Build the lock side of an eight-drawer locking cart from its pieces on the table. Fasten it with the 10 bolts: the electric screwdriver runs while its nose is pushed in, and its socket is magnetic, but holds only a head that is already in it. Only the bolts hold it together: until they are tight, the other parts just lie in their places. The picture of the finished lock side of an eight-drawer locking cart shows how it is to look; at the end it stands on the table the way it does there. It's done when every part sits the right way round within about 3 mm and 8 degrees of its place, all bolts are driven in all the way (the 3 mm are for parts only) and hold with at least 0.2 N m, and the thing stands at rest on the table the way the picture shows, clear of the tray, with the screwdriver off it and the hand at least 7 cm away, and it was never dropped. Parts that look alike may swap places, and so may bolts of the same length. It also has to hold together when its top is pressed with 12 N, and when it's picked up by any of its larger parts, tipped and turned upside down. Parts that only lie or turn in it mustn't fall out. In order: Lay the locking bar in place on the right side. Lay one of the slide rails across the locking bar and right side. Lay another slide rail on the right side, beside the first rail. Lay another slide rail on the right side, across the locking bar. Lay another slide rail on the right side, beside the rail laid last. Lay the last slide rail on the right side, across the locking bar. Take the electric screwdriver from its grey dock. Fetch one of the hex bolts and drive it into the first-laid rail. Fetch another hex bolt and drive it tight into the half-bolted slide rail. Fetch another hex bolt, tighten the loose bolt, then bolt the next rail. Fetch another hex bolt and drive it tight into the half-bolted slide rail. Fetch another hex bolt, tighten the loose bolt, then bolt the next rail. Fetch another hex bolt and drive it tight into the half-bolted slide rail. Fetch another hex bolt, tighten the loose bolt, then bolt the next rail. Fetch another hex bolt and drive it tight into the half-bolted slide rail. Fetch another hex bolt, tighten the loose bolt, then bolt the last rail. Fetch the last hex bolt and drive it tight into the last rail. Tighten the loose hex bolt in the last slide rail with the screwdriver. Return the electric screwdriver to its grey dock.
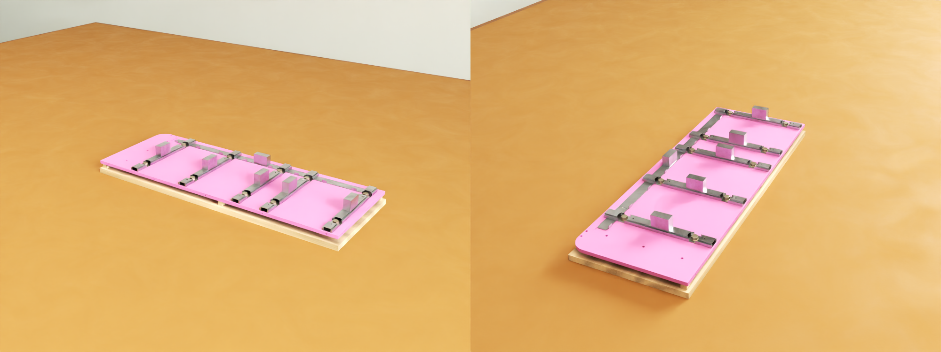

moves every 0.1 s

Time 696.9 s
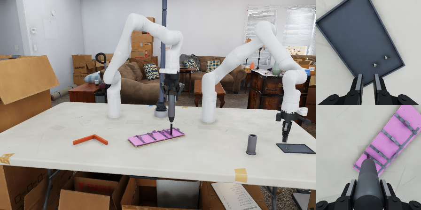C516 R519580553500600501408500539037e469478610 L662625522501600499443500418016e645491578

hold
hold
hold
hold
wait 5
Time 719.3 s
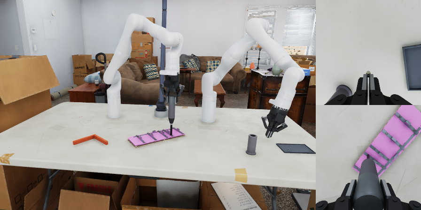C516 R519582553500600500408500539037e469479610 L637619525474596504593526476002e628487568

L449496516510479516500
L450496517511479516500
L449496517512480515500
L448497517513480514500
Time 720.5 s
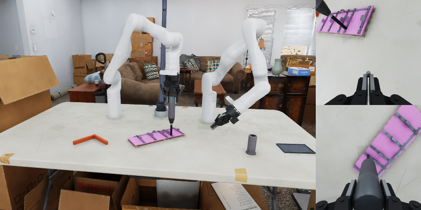C516 R519582553500600500408500539037e469479610 L571617547428569511554544572002e621488562

L448501518517484502500
L449502519517485501500
L450502520517485500500e483503488
L450502519517485500500
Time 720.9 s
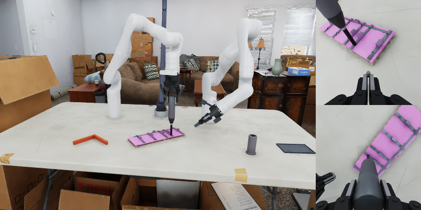C516 R519582553500600500408500539037e469479610 L550618555425565512535524591002e613489557

L454503518516487500500
L458504516514489501500e473509481
L464507513511491501500
L469510510508492500500
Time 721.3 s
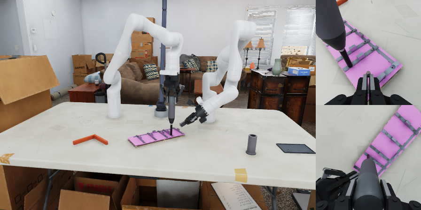C516 R519582553500600500408500539037e469479610 L532619562423562513519504598002e603492550

L476514507505495500500
L482517505
L489516503
L494512502
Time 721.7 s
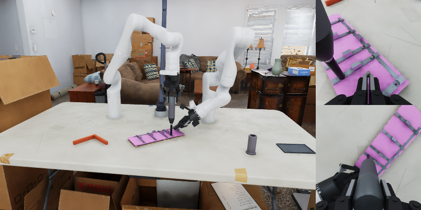C516 R519582553500600500408500539037e469479610 L524626564422561512515499599002e599500542

L498509500
L499508500
L500505500
hold
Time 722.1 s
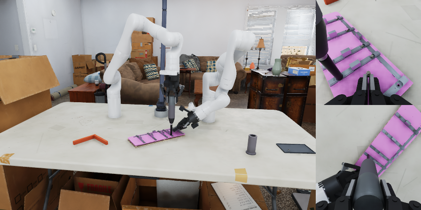C516 R519582553500600500408500539037e469479610 L523628564422561512515500599002e599503540

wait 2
L500504500
hold
R500500500
R500496501
R500492501
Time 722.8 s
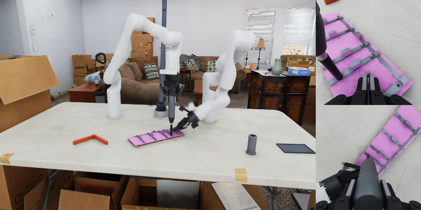C516 R519581553500600500408500539037e469479610 L523628564422561512515500599002e599503540

R500488502
R499479504
R495476510
R486486522
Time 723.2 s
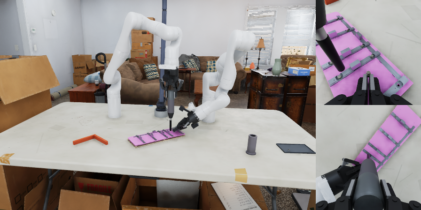C516 R517575556500600501408500539037e467476613 L523628564422561512515500599002e599503540

R481496532
R482503531500500500500
R487507523
R493509512
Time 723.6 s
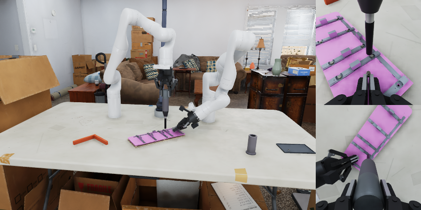C516 R511577568500600501408500539037e459470621 L523628564422561512515500599002e599504540

R497507504
hold
R500501500
hold
hold
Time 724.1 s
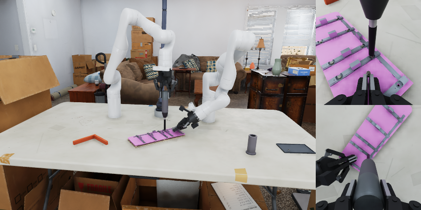C516 R510579568500600501408500539037e459470621 L523628564422561512515500599002e599503540

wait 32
R500500500
R500501501
R500502501
R500501501
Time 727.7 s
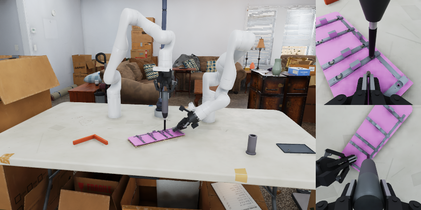C516 R510579568500600501408500539037e459470621 L523628564422561512515500599002e599503540

R500501501
R500501501
hold
R500500500
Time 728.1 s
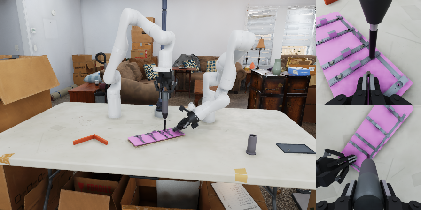C516 R510580569500600501408500539037e460470621 L523628564422561512515500599002e599503540

hold
hold
hold
hold
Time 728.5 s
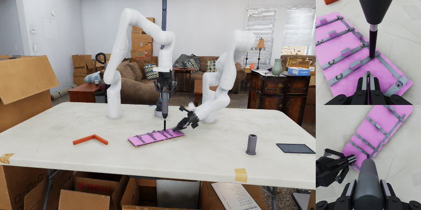C516 R510580569500600501408500539037e460470621 L523628564422561512515500599002e599503540

hold
hold
hold
hold
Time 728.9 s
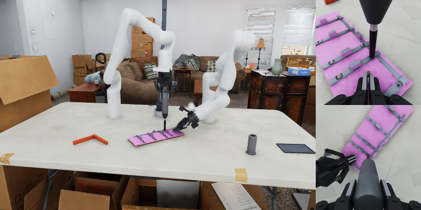C516 R510580569500600501408500539037e460470621 L523628564422561512515500599002e599503540

hold
hold
hold
hold
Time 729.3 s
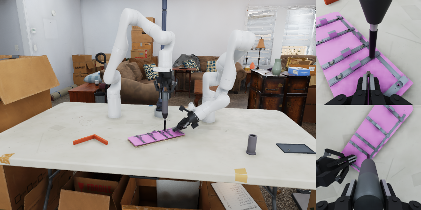C516 R510580569500600501408500539037e460470621 L523628564422561512515500599002e599503540

hold
hold
hold
hold
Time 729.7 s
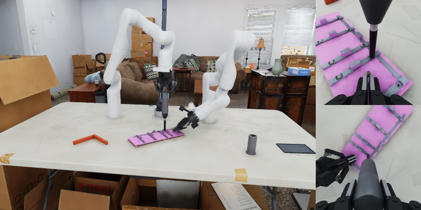C516 R510580569500600501408500539037e460470621 L523628564422561512515500599002e599503540

hold
hold
hold
hold
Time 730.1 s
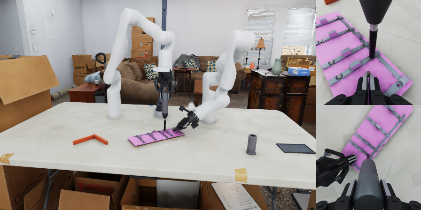C516 R510580569500600501408500539037e460470621 L523628564422561512515500599002e599503540

hold
hold
hold
hold
